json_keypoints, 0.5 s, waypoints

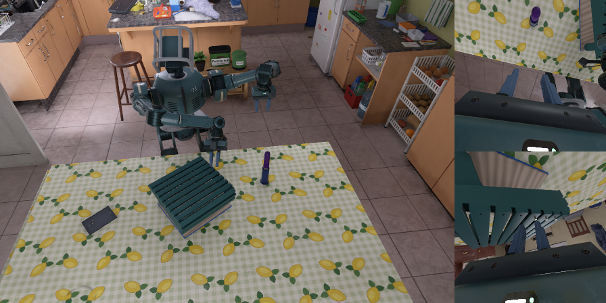R 501 62 210, 63 -30 -71, 50 86 8, 20. L 388 352 404, 0 0 -100, -18 -98 0, 46. Base. Camera 1496 -163 1283, -69 20 -70, 30 95 -2
{"right": {"points": [424.8, 97.6, 295.7, 490.5, 44.3, 208.3, 510.6, 78.7, 211.6]}, "left": {"points": [387.8, 352.4, 523.9, 382.3, 320.0, 403.9, 394.2, 384.5, 403.9]}, "base": [0.0, 0.0, 0.000]}

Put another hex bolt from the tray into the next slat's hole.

{"right": {"points": [424.9, 2.9, 311.9, 475.0, -41.9, 210.5, 507.4, -25.5, 227.1]}, "left": {"points": [388.1, 351.3, 524.2, 382.5, 319.0, 404.2, 394.4, 383.5, 404.2]}, "base": [0.0, -0.2, 0.000]}
